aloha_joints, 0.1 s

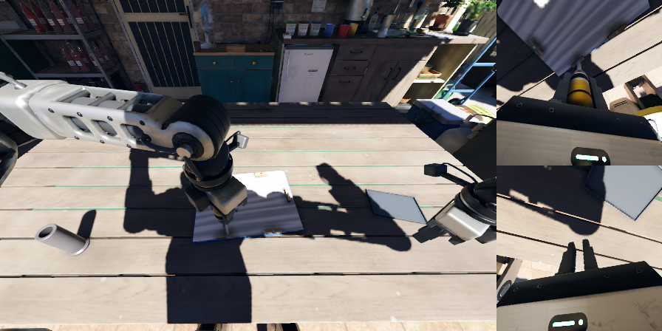R joints 90 101 -103 129 -99 80 -1, 269 -400 92, 0 0 -100, 50 -87 0, 14. L joints 91 29 -90 130 -89 89 58, 286 60 154, 1 0 -100, -69 -73 0, 32. Torso joints 364. Base. Head 1 47. Camera 119 0 477, 68 1 -73, 2 -100 0
[1.595, 0.499, -1.571, 2.264, -1.559, 1.558, 1.007, 0.29, 1.576, 1.768, -1.802, 2.258, -1.720, 1.397, -0.019, 0.13, 0.364, 0.000, 0.000, 0.000, 0.016, 0.821]

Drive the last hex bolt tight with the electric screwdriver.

[1.592, 0.494, -1.583, 2.259, -1.563, 1.567, 1.008, 0.18, 1.577, 1.767, -1.801, 2.256, -1.718, 1.398, -0.020, 0.13, 0.364, 0.000, 0.000, 0.000, 0.016, 0.819]
